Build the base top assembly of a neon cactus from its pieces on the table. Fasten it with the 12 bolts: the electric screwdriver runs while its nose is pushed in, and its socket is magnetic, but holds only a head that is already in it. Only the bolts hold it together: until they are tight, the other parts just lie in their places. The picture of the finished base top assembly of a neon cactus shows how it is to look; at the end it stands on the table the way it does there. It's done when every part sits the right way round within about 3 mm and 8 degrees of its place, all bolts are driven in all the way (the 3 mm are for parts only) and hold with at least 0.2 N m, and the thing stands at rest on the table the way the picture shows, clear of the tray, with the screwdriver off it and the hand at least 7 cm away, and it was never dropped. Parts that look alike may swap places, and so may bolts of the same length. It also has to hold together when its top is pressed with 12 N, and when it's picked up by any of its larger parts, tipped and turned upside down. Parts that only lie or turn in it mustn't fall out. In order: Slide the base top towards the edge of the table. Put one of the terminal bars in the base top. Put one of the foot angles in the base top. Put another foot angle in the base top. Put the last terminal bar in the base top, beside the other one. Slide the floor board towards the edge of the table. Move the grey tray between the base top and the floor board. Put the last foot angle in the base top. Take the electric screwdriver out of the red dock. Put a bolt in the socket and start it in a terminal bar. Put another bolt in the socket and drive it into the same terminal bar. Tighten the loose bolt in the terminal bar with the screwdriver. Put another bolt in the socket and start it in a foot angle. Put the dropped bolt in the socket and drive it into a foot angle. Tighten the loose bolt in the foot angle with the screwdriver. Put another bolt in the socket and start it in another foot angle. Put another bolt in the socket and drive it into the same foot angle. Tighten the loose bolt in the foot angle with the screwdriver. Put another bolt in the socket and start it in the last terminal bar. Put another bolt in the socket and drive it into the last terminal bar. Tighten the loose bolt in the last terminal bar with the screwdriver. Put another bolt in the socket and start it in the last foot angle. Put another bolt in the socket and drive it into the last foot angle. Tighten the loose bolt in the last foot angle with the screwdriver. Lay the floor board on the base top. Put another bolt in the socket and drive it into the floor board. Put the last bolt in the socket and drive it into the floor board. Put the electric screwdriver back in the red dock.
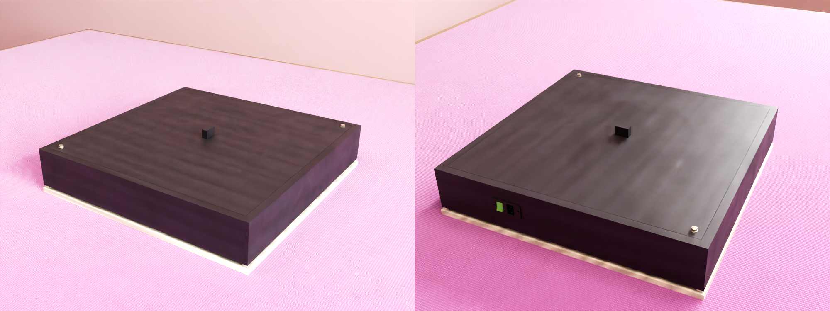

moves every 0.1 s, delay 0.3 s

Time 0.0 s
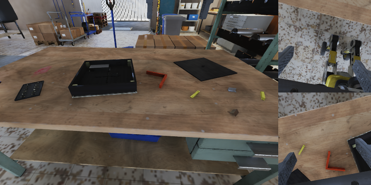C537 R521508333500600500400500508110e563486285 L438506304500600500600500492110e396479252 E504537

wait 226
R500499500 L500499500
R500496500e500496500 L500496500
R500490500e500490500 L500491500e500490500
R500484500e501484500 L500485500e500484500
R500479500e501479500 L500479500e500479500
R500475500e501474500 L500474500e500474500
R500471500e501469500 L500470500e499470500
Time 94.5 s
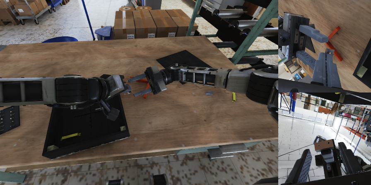C550 R494588332408501460535547419050e585557303 L489587329551563558421562502000e390544284 E495550

R548505513515498484500 L469510494500515519500
R550506513516498483500 L467512496500519523500
R551508512516497482500 L465514496499521524500
R552506512516496482500 L465514497498523524500e497473495
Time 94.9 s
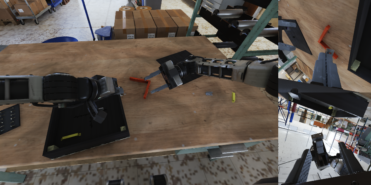C550 R513591337411525461546553429050e593548301 L478591327547572552413547514000e385537279 E495550

R553504513515496482503e515478492 L465513497497524523500
R553504513515495482500 L465513497496525522500e500482498
R553506512515495482500 L465513495495526521500
R553502513515494482500 L466509496495527519500
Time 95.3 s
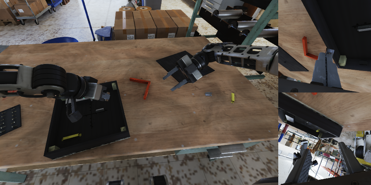C550 R539594343426559467566553446053e600537297 L461598326532588535413513547000e383527277 E495550

R553504513514494482500 L465511495493527518500
R553504515513493481500 L465511495492528516500
R554503514513493481500e505486494 L465511495491528515500
R555503513513493481500 L465513495491527513500e503498504
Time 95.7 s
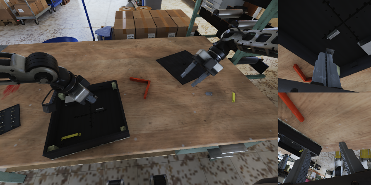C550 R559595347444579476581544460053e605531293 L448601325519596520432498573000e382522276 E495550

R555503514512493481500e506490494 L468516495492524512500
R553504514512492480500 L478524497494516508500
R551510512511493480500 L487534498496509504500
R539518510509493483500 L494530499499504502500e502520504
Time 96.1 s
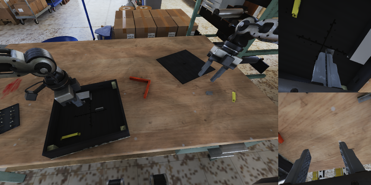C550 R585598354475596489595522478053e608528291 L432610323502600502468499595000e383523277 E495550

R526528507507495486500e499506501 L498521499e499520500
R512539504504497491500 L500511500
R502542502
R499538500
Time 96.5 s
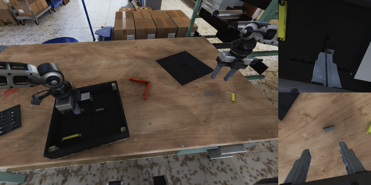C550 R599604357497600498599503488053e609527289 L430618322500600500473500596000e385528279 E495550

R500526500
R500512500
hold
R499501500
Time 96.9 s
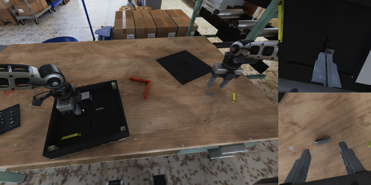C550 R600619357500600500599500489053e606533292 L430619322500600500473500596000e385529279 E495550

hold
R500500500
hold
hold
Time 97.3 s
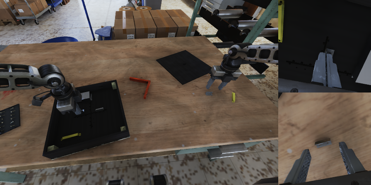C550 R600619357500600500599500489053e606533293 L430619322500600500473500596000e385529279 E495550

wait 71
R499502499500499500500 L500501500
R498506499500498500500 L500503500
R498512498500497500494 L500506500
R497516497500497500500 L500509501
R497516497500497500500 L499509501500500501500
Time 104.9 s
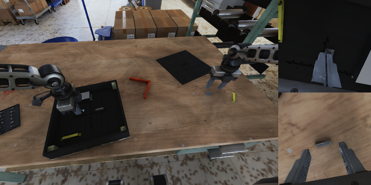C550 R600621357500600500600500490053e606534293 L430620322500600500473500596000e385529279 E495550

R498515498 L499508500
R499512500 L500506500
R500511500 L500505500
R501508500 L500504500
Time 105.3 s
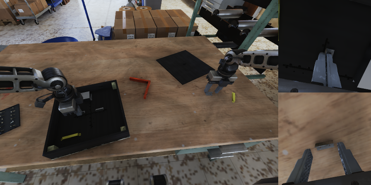C550 R599627356500600500600500494047e605537293 L430623322499600500473500596000e386531280 E495550

R501505500 L500503499
R500502501
hold
hold
